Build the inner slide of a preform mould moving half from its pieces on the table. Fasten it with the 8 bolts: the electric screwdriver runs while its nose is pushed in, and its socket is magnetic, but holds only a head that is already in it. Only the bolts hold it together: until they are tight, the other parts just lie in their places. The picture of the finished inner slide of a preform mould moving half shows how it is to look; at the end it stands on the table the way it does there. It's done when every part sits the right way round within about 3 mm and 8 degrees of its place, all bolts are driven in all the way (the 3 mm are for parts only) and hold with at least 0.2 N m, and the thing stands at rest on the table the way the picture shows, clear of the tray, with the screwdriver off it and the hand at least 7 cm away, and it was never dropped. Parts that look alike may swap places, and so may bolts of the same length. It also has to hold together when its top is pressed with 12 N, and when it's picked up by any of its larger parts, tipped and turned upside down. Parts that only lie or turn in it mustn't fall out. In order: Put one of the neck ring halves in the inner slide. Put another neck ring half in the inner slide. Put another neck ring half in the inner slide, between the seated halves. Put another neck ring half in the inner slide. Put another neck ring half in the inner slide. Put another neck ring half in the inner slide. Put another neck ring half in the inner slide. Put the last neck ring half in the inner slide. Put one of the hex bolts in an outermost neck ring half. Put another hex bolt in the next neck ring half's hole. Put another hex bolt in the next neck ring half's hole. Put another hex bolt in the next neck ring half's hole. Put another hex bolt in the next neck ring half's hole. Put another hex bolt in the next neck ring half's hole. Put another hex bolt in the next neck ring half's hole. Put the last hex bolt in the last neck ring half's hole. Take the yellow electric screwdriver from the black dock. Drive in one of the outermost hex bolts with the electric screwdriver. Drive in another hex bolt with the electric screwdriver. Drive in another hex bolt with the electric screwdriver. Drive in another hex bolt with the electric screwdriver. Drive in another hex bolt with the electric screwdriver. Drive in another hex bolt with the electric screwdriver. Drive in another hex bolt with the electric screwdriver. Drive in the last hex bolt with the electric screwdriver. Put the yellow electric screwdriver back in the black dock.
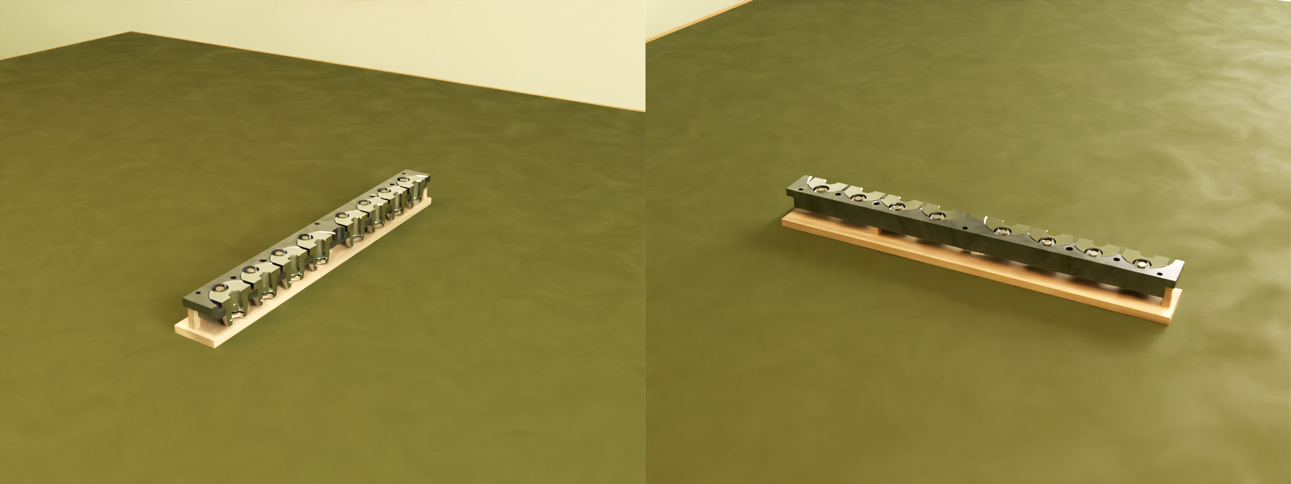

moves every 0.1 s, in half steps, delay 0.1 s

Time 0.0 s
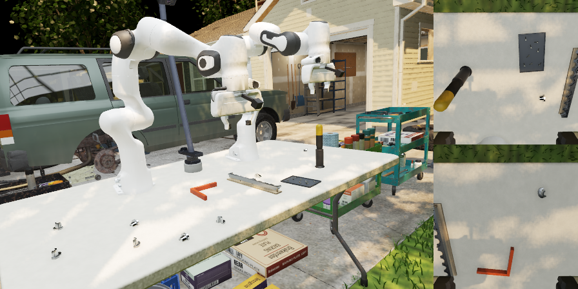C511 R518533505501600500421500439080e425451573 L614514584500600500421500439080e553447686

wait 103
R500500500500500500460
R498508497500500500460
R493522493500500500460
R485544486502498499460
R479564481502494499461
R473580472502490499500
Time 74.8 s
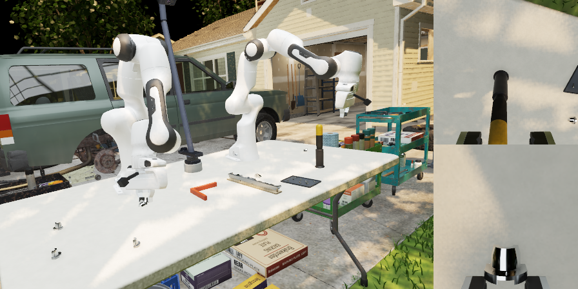C511 R432595513502597474421517558030e429455566 L650544609488599508439499421038e568453676

R567492595517500461500
R572492591517500466500
R574492588519500467500
R575492586520500469500
R576492584521500471500
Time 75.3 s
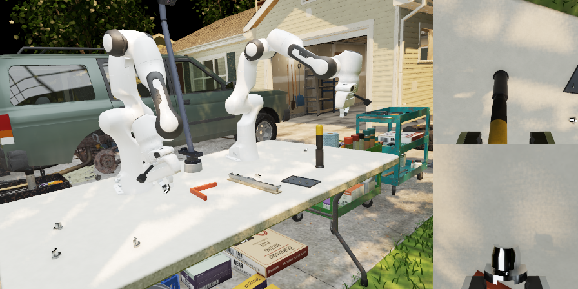C511 R450592536533593486431534563030e417448579 L650544609488599508439500421038e568453676

R573492573520498476500
R570494565519498479500
R576494566521498478500
R584492571524498476500
R589492572527498476500
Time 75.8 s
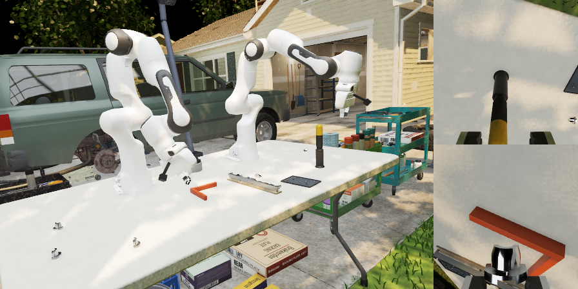C511 R470590555553585501439537570030e416446586 L650544609489599508439500421038e568453676

R590490569528498478500
R590492566529496479500
R594490564531494478500
R597492561534494479500
R597492559538494481500
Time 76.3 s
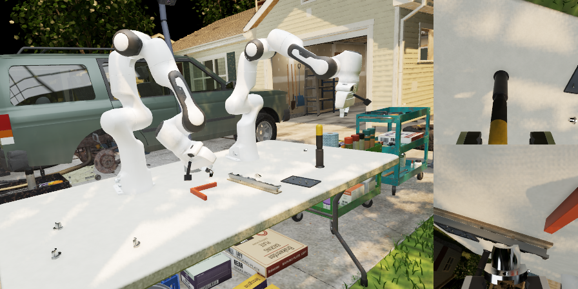C511 R493587572568570522444530577030e422448585 L650544609489599508439500421038e568453676

R596494557543492482500
R595496555545490481500
R585502545545490483500
R575512533540492487500
R555526520529494492500
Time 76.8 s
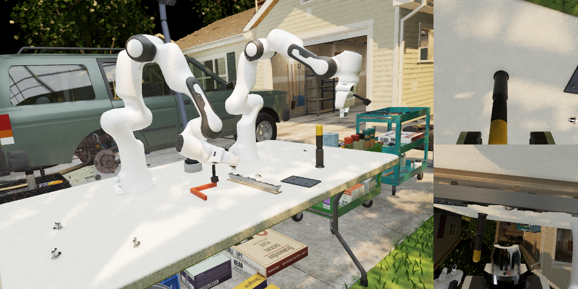C511 R517586586574546549441510580030e437455576 L650544609489599508439500421038e568453676

R537536511518496495500
R518536502
R506528498
R502516499
hold
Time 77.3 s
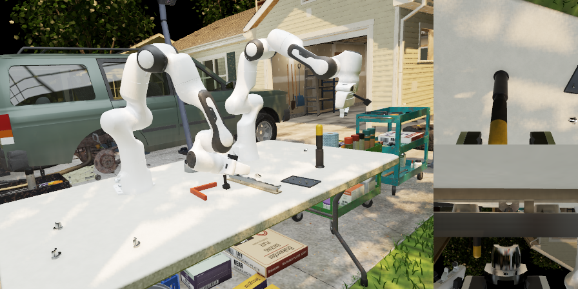C511 R526593589574535557439500579030e448465567 L650544609489599508439500421038e568453676

hold
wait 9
R501500502
R507504507
R512508511502500499500
R511518509
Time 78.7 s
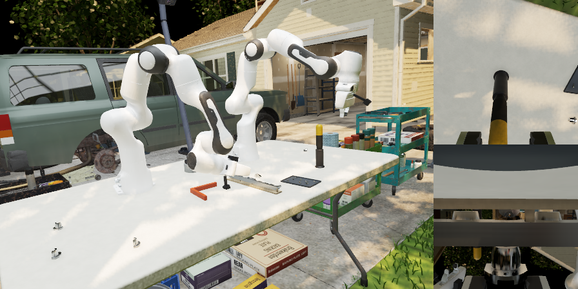C511 R527594590574535557439500579030e449466567 L651544609489599508439500421038e568453676

R505524504
R501522502
R500514500
R499508498
R498504497
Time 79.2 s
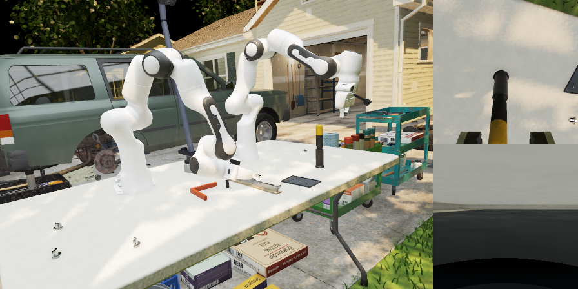C511 R528599591574534558439500579030e453470565 L650544609489599508439500421038e568453676

R498502497
R497502500
hold
hold
hold
hold
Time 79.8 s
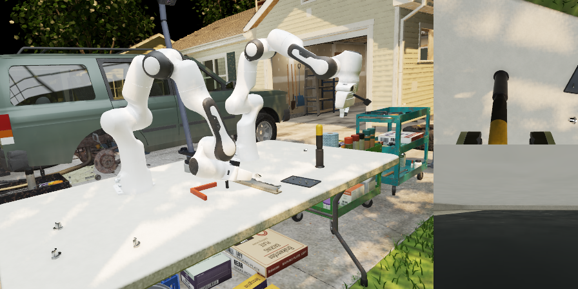C511 R528600591574534557439500579030e453471564 L650544609489599508439500421038e568453676

hold
R500500500500498500515
R500500500500498500507
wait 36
R500496500
R500484500
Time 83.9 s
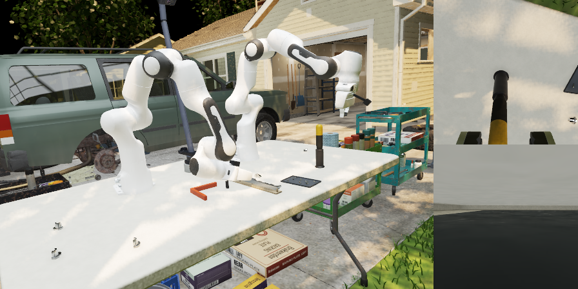C511 R528600591574534558438500579037e453471564 L650544609489599508439500421038e568453676

R498468497500500500495
R490448485497498500500
R478440469491492501495
R459446446483486504495
R444460427479480505500
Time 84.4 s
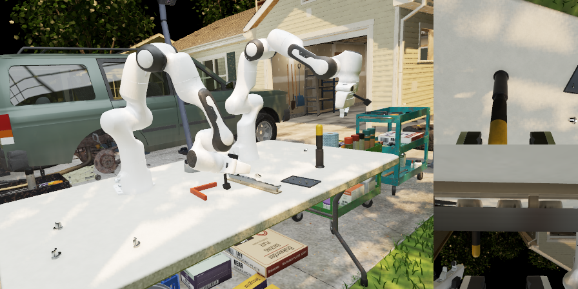C511 R526590587573536559437502577032e446463568 L650544609489599508439500421038e568453676

R437472414475478506495
R436480413472478505495
R434486410473480507495
R433490408476482507500
R433492408476482507500
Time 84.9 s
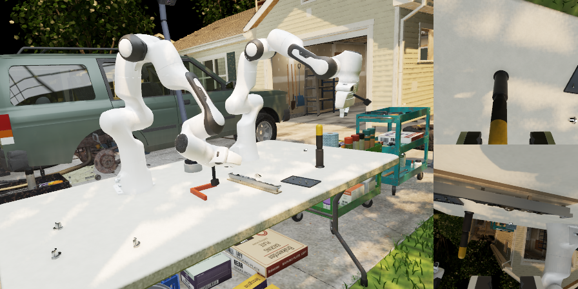C511 R510583566560552560424515563022e431454571 L650544609489599508439499421038e568453676

R433494408476482507500
R434496407476484507500
R434498407476486507500
R433500408477486509500
R433502408477486509500
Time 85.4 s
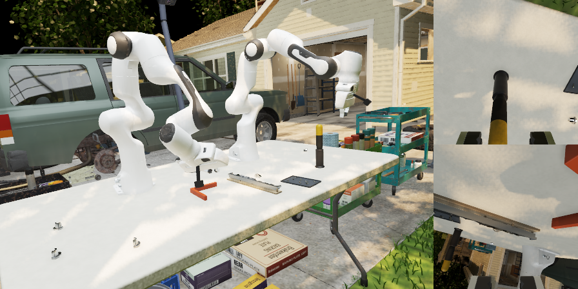C511 R492581543548568555415522547022e423451570 L650544609489599508439500421038e568453676

R432504406477486509500
R432504406477486509500
R434506407477486509500
R436506408477488509500
R434508407475488510500
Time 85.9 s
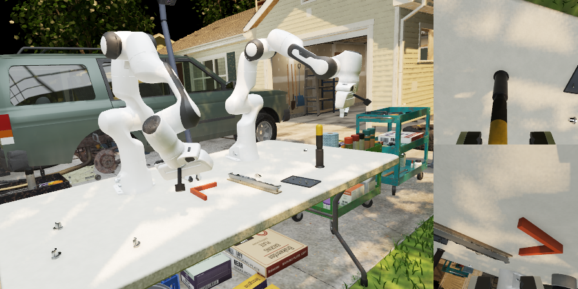C511 R475582519536581545408524531022e420452566 L650544609489599508439500421038e568453676

R433508408476486512500
R434512407476486512500
R433514405475486513500
R432514406475484513500
R432514406473484514500
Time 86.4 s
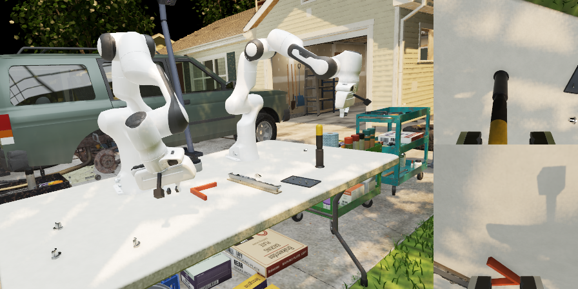C511 R458584494523592531403520515022e419454560 L650544609489599508439500421038e568453676

R432520406472484515500
R434526410470482516500
R436534413471480518500
R443540418474482516500
R454548437479486512500
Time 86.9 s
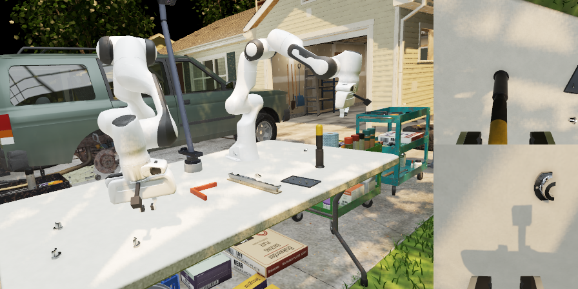C511 R441589471507599510400508495022e421459551 L650544609489599508439500421038e568453676

R467550457484490509500
R485542479
R494532492
hold
hold
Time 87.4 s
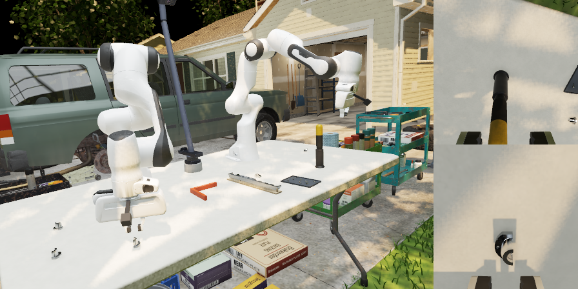C511 R433600461501600500401501487022e424467542 L650544609489599508439500421038e568453676

hold
R500502500
hold
hold
hold
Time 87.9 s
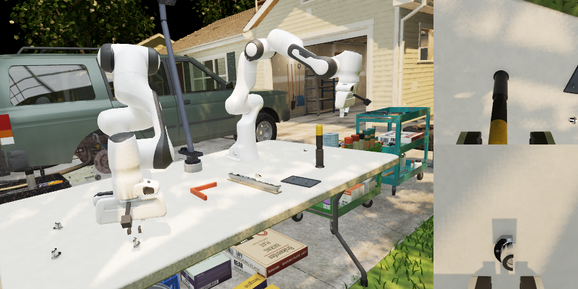C511 R433600461500600499401500487022e425467541 L650544609489599508439500421038e568453676

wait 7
R500502500
R500508500
R499516498
R499526498500502500500
R500528497
R502524499
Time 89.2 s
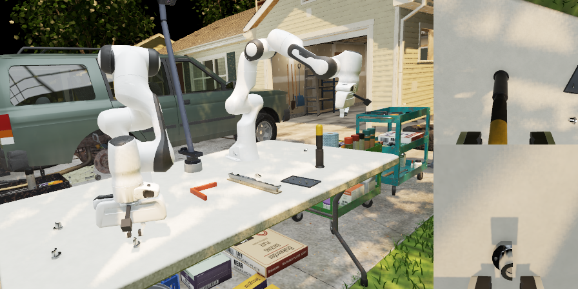C511 R433604460500600499401500488022e425469540 L650544609489599508439500421038e568453676

R500516500
R500508500
R500506500
hold
hold
